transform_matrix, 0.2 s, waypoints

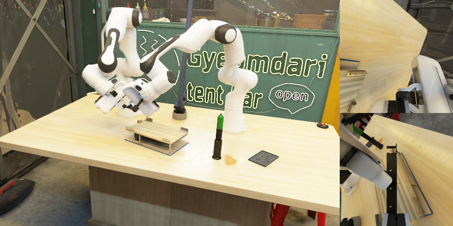R 477 -190 211, 1 78 -62, 62 -49 -61, 1. L 502 -138 225, 0 -77 -63, 25 -61 75, 0. Camera 1814 463 717, -90 -27 -34, -29 96 3
right matrix: 0.784 0.621 0.006 0.477 0.381 -0.489 0.785 -0.190 0.490 -0.613 -0.619 0.211; gripper: 0.001
left matrix: 0.969 0.247 -0.002 0.502 0.155 -0.614 -0.774 -0.138 -0.193 0.749 -0.634 0.225; gripper: 0.000

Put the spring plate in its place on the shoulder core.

right matrix: 0.784 0.621 0.006 0.477 0.381 -0.489 0.785 -0.190 0.490 -0.613 -0.619 0.212; gripper: 0.016
left matrix: 0.968 0.251 -0.002 0.502 0.158 -0.614 -0.774 -0.138 -0.195 0.749 -0.634 0.225
